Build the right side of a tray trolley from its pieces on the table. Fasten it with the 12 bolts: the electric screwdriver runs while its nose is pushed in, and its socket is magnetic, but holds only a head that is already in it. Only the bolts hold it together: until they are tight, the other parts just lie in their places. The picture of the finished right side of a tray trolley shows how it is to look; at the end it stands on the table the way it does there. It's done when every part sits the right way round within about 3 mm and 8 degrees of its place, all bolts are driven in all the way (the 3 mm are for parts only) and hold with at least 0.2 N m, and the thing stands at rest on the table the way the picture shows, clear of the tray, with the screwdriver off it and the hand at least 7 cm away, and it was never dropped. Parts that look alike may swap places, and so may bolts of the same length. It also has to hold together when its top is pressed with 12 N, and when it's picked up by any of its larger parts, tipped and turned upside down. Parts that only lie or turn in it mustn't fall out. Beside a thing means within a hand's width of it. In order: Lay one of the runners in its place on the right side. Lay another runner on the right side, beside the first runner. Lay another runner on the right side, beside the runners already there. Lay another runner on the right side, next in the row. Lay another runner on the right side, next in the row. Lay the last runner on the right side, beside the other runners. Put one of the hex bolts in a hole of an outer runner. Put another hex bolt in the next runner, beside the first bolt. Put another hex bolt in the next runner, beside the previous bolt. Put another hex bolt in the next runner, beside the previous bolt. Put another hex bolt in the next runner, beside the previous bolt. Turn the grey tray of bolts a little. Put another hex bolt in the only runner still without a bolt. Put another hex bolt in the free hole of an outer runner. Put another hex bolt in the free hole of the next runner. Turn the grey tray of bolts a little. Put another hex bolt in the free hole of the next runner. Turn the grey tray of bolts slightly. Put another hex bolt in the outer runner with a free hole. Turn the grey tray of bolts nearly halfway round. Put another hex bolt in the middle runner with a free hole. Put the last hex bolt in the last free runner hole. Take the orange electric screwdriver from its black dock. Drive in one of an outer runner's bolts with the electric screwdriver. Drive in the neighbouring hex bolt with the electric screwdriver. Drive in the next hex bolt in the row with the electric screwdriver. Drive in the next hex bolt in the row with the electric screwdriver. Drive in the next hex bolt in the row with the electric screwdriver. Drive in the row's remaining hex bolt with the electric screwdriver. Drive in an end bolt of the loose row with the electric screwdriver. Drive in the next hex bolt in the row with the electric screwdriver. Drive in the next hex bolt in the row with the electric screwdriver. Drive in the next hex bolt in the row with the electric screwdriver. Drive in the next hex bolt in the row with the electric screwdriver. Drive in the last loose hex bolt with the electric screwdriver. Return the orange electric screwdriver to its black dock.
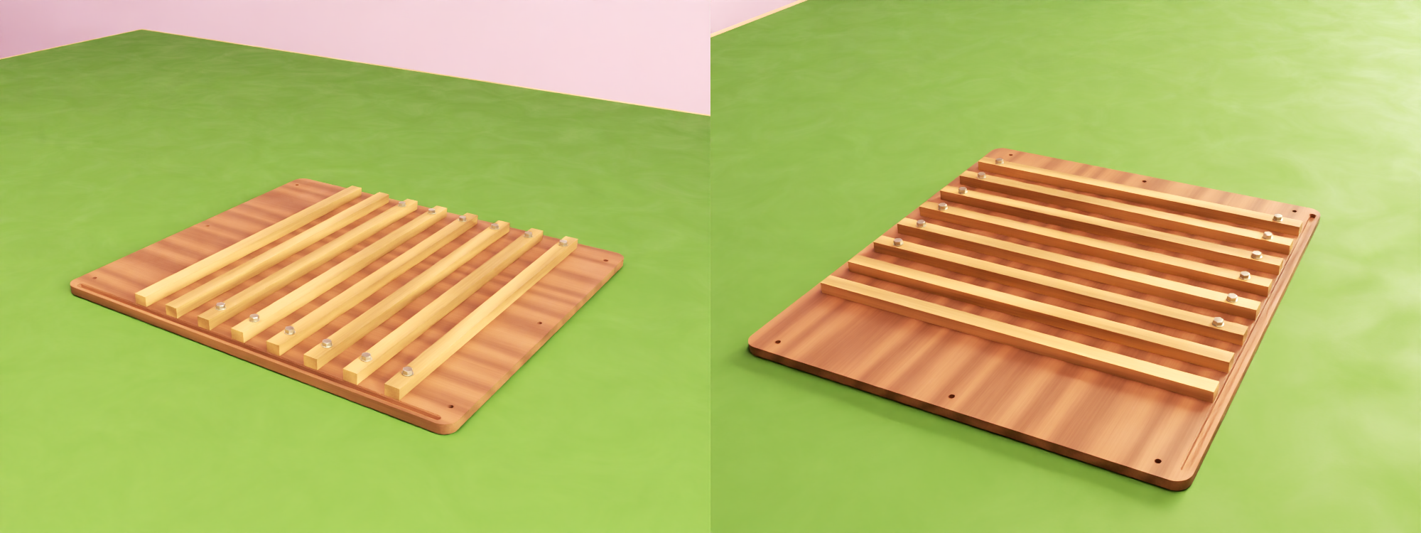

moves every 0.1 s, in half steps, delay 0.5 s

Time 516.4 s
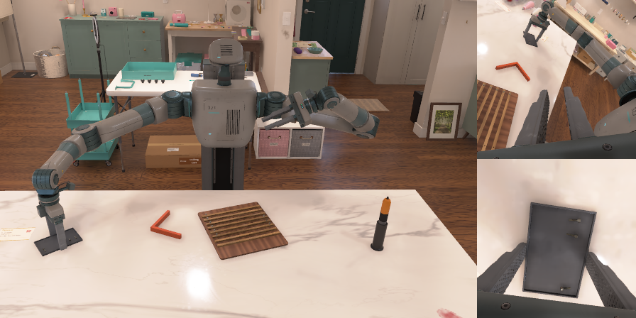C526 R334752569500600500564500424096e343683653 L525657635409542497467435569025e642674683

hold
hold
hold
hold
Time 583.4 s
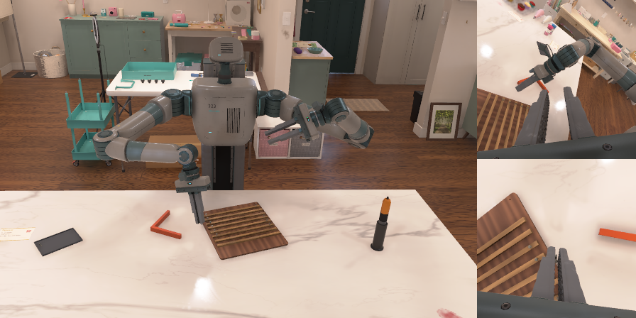C526 R469738585518594472410527533006e372678629 L526657603409542497467435569025e629676663

R612502567516524507500
R612502569516524507500
R606502568516524507500
R595504565513522505500
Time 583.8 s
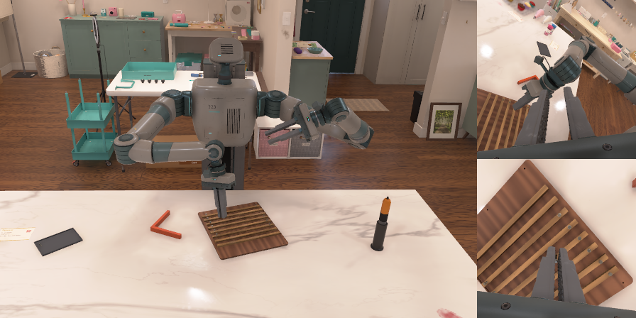C526 R490738596512598482415519550006e395677619 L526657603409542497467435569025e629676662

R576510555509518504500
R556516541507512503500
R535520527505508503500
R518522514
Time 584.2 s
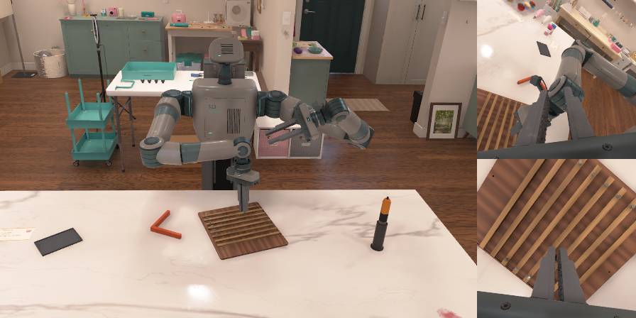C526 R511738608505599491423510564006e420678615 L526657603409542497467435569025e629676662

R506518507
R500514502
R500508502
hold
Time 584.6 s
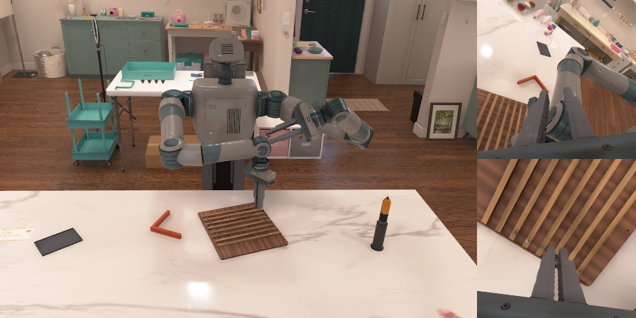C526 R524741617501600497430503572006e438680616 L527657603409542497467435569025e629676662

hold
hold
hold
hold
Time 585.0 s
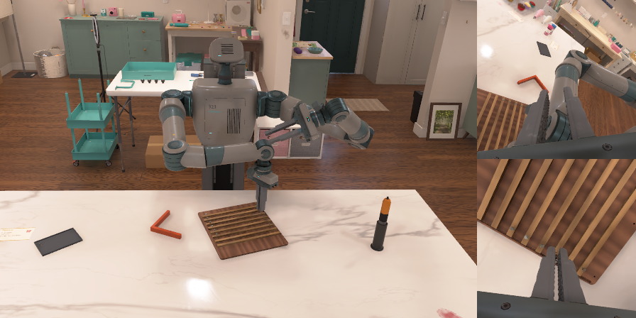C526 R526744618500600498431502573006e441682617 L526657603409542497467435569025e629676662

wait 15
R496500501
R496504499
R496506499
hold
R498504500
R498504500
R498504500
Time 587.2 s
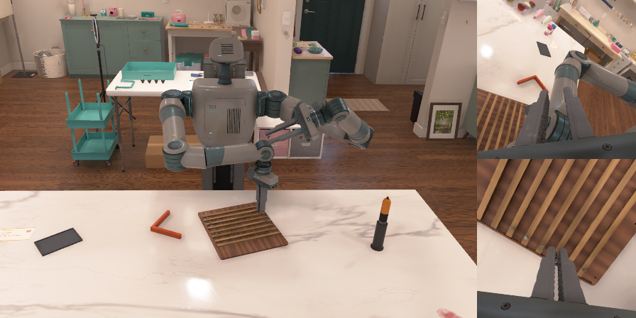C526 R526745618500600497431502573006e441682617 L526657603409542497467435569025e629676662

R498502502
R499502504
R501502504502500500500
R499504504508500492500
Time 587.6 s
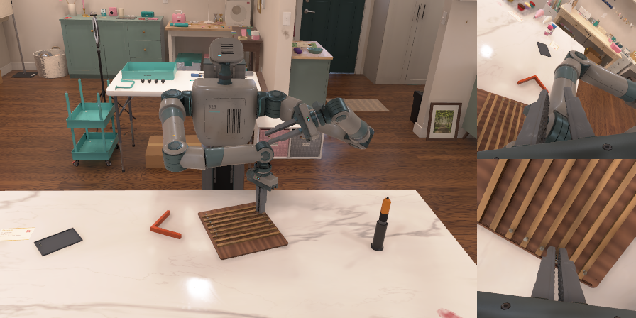C526 R526746617500600497431502573006e441683617 L526657603409542497467435569025e629676662

R498504502516500482500
R496504499523500474500
R496504499527500473500
R496502499524500478500
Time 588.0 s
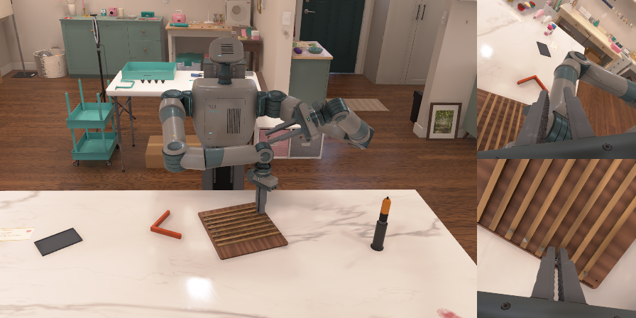C526 R526747617500600497431502573006e441683617 L526657603409542497467435569025e629676662

R498502500517500484500
R498498500510500490500
hold
hold
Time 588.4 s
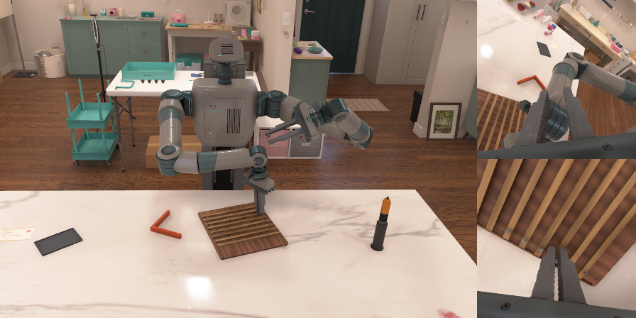C526 R525748617511599509431501573006e435688617 L526657603409542497467435569025e629676662

hold
hold
hold
hold
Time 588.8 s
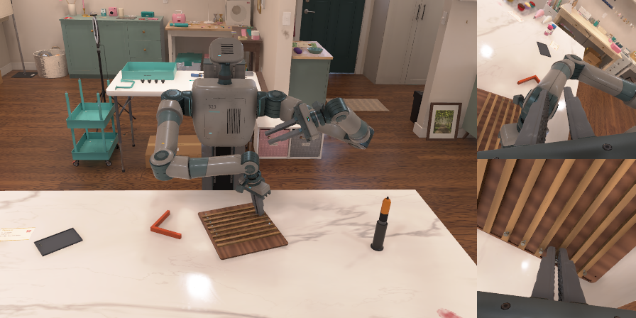C526 R525748617520596519431500573006e429693618 L526657603409542497467435569025e629676662

hold
hold
hold
hold
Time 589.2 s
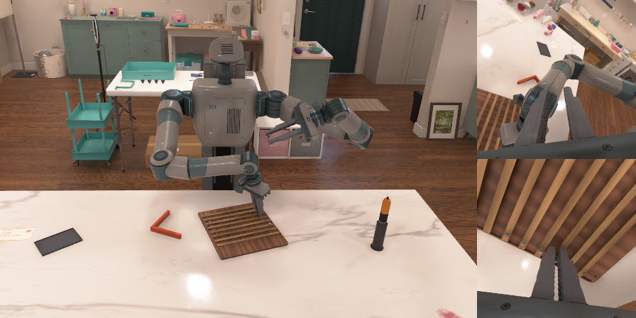C526 R525748617520596519431500573006e428693618 L526657603409542497467435569025e629676662

hold
hold
hold
hold
